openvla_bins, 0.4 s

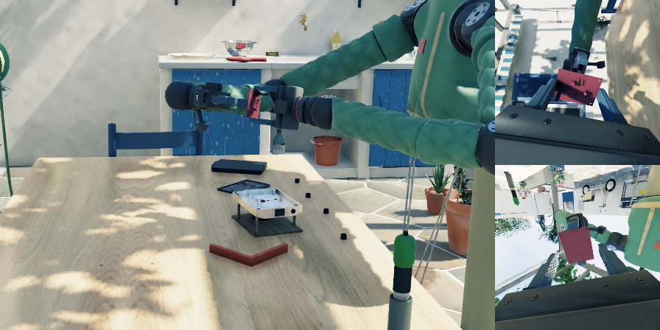R -17 -168 1897, 84 14 -52, 53 1 85, 74. L 26 -161 1872, -85 -14 51, -12 99 8, 74. Camera 593, 2 -97 -24

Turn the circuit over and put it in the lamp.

144 130 118 128 128 126 172 128 128 128 128 128 128 162
